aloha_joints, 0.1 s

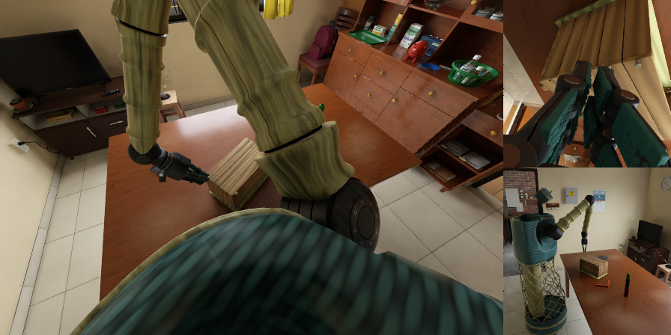R joints 131 10 21 124 -52 -59 10, 497 -214 221, -38 -43 -82, 75 -66 0, 6. Torso joints 740. Base. Head -50 54. Camera 98 -56 818, 38 -45 -81, -76 -65 0
[2.291, 0.181, 0.362, 2.158, -0.900, -1.022, 0.177, 0.06, 0.740, 0.000, 0.000, 0.000, -0.865, 0.942]

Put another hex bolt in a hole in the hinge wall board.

[2.275, 0.114, 0.374, 2.208, -0.968, -1.023, 0.166, 0.06, 0.738, 0.000, 0.000, 0.000, -0.864, 0.942]
